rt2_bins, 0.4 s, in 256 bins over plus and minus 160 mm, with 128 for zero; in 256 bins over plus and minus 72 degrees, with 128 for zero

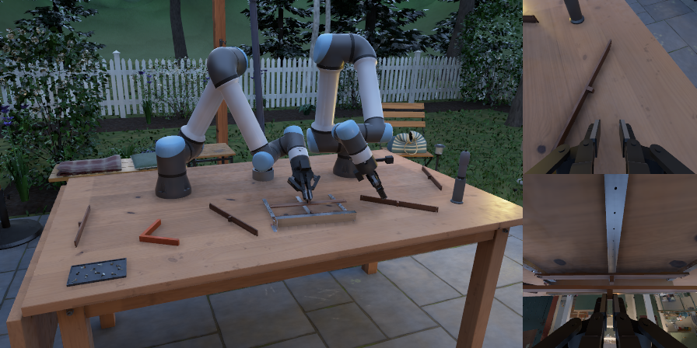R 415 30 73, 75 -10 -65, 14 99 1, 7. L 487 299 77, 20 48 -85, 93 -37 0, 26. Camera 1639 -570 612, -90 31 -32, 32 95 1

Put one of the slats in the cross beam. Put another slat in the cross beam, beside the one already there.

0 128 130 122 128 127 129 255 131 161 127 136 125 195 178
